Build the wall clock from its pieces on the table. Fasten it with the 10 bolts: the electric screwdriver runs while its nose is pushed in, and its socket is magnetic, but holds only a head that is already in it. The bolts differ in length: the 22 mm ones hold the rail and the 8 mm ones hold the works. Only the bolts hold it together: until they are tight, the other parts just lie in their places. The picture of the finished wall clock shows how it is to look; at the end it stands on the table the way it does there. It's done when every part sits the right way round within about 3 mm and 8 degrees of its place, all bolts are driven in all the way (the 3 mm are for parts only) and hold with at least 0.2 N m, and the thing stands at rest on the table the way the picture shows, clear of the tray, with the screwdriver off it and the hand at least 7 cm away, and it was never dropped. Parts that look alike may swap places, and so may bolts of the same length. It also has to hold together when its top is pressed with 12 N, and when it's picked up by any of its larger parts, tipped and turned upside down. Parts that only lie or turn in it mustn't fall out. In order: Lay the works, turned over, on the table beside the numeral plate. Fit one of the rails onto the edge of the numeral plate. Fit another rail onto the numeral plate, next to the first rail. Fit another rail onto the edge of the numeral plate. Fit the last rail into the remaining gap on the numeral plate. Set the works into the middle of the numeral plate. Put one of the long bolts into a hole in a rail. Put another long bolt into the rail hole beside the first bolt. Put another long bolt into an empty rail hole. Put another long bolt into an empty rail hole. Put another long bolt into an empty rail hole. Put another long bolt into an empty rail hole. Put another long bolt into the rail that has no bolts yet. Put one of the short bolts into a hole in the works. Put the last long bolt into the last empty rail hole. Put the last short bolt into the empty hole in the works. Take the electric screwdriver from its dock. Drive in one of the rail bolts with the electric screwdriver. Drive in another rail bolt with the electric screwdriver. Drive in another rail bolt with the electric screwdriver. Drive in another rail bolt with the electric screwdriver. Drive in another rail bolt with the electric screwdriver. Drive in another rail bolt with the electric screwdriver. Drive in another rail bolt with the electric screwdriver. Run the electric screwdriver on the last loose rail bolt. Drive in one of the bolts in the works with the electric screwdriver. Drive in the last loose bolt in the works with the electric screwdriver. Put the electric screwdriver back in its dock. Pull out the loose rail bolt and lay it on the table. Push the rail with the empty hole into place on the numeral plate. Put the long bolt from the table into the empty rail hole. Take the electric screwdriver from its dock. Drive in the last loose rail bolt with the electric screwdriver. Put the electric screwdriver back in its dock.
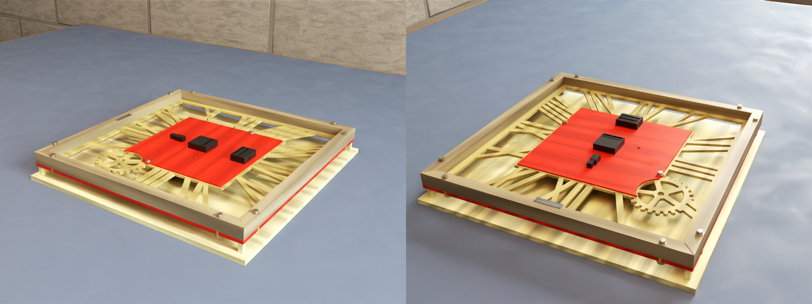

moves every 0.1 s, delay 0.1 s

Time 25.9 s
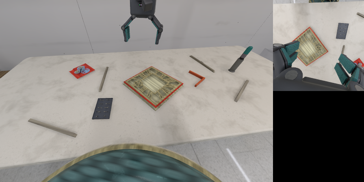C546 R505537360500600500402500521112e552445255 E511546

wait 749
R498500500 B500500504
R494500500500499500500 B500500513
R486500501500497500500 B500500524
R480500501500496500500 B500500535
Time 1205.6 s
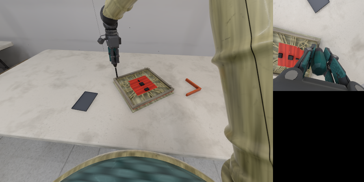C544 R464575404495600498456500590027e528475311 E506544

hold
hold
hold
hold
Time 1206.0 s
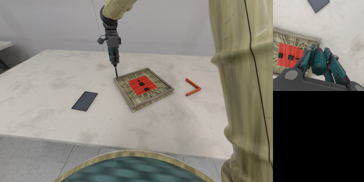C544 R464575404495600498456500590027e528475311 E506544

Re496501500
hold
hold
hold
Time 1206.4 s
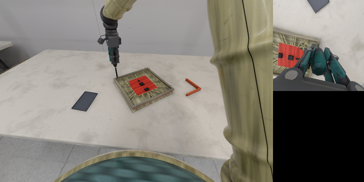C544 R464575404495600498456500590027e527475310 E506544

hold
hold
hold
hold
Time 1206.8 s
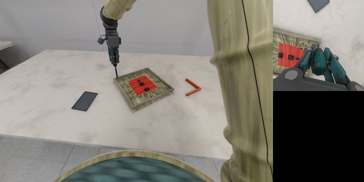C544 R464575404495600498456500590027e527475310 E506544

hold
hold
hold
hold
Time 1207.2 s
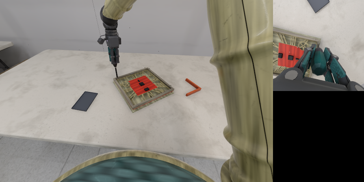C544 R464575404495600498456500590027e527475310 E506544

hold
hold
hold
hold
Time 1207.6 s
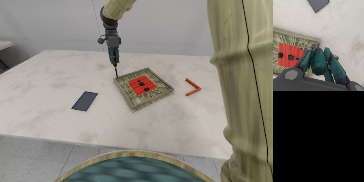C544 R464575404495600498456500590027e527475310 E506544

hold
hold
hold
hold
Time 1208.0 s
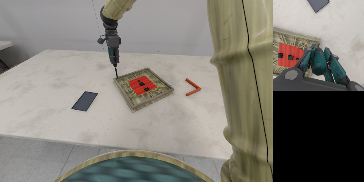C544 R464575404495600498456500590027e527475310 E506544

hold
hold
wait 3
R499496500
R500481500
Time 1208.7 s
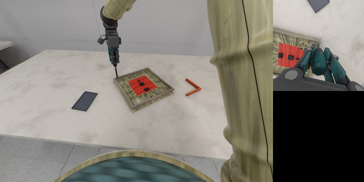C544 R464575404495600498456500590027e527475310 E506544

R507474504
R520474510
R531484517
R538495523
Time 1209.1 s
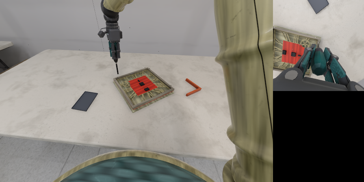C544 R470565407495600497456500590027e532474310 E506544

R541501527
R544501528e526509516
R547501528
R548501525
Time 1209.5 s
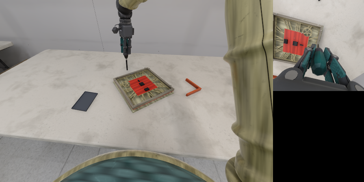C544 R488566418495600497456501590027e543477316 E506544

R546501523
R543499524
R542498525
R541498524e522513513
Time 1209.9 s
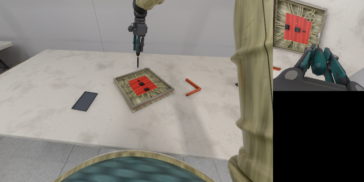C544 R508566429495600497456501590027e552482321 E506544

R533502519
R521508511
R508508504
R501503500
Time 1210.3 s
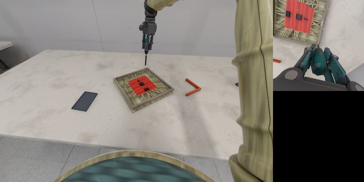C544 R521568435495600497456501590027e557486324 E506544

hold
hold
R499500500500500501500
hold
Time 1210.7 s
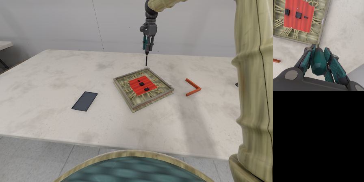C544 R521569435495600497456501590027e558486325 E506544

hold
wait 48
R499499499
R496502497
R493505496
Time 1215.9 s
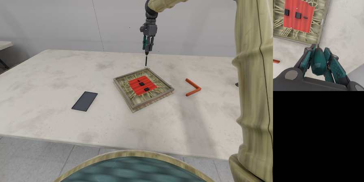C544 R520569435494600497456500590027e557486324 E506544

R495506497
R498504499
R500502499
R500501499
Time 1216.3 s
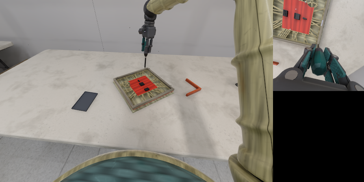C544 R519572434494600497456500590027e557486324 E506544

R500501499
R499503499
R499504499
R499504500
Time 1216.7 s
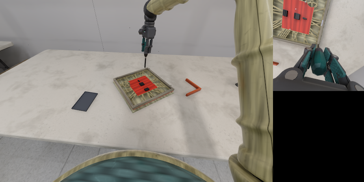C544 R519572434494600497456500590027e557485324 E506544

R499503499
R499504499
R499504500
hold
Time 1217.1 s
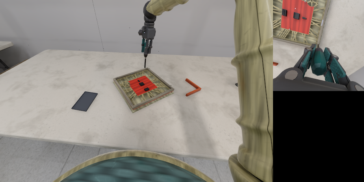C544 R519573434495600498456500590027e556485324 E506544

R499504500
hold
R500504499
hold
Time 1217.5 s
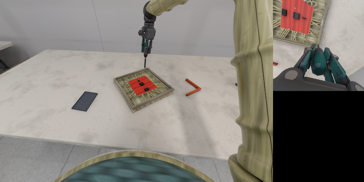C544 R519573434495600498456500590027e557485325 E506544

hold
R499504500
R499504500
hold
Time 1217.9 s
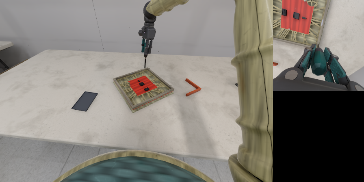C544 R519573434495600498456500590027e556486325 E506544

hold
hold
hold
hold
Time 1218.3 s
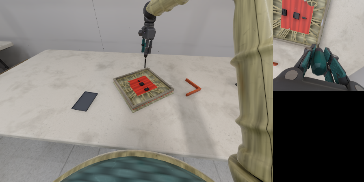C544 R519573434495600498456500590027e556486325 E506544

hold
R499504500
hold
R499504500
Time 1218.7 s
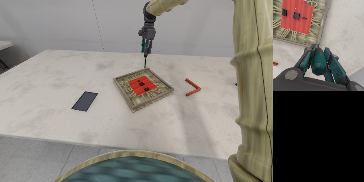C544 R519573434495600497456500590027e556486325 E506544

hold
R499505500
hold
hold
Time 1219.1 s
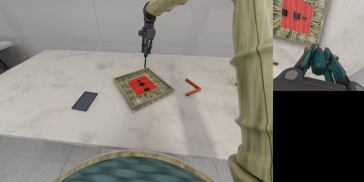C544 R519574434495600497456500590027e556486325 E506544

hold
hold
hold
hold
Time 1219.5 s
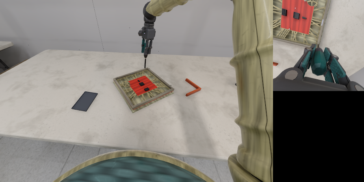C544 R519574434495600497456500590027e556486325 E506544

R499505500
hold
hold
hold
